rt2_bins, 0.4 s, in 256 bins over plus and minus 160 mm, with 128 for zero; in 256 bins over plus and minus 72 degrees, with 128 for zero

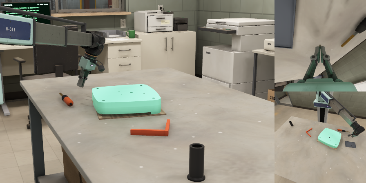R 598 641 49, -34 13 -93, -83 -50 24, 2. Base. Camera 43 -1250 473, 40 88 -23, 91 -42 -1

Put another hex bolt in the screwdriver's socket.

0 75 138 129 127 153 95 255 128 128 128
